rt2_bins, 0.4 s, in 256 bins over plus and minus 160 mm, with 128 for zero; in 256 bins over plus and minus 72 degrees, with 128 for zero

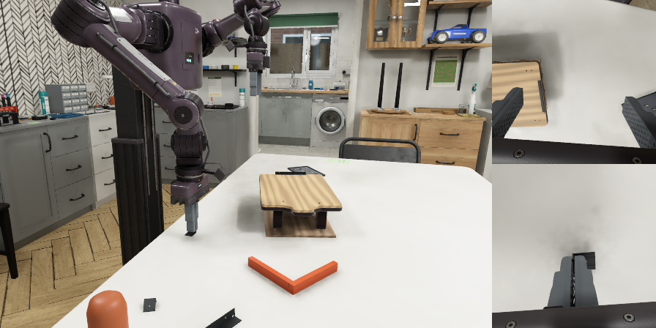R 321 -457 33, 0 1 -100, -6 -100 -1, 1. L 375 -41 337, 1 -3 -100, -11 99 -3, 103. Base. Camera 663 -1196 395, -26 93 -25, 96 27 1

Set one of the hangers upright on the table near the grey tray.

0 132 140 166 135 127 105 255 131 136 129 121 127 154 161 128 128 128
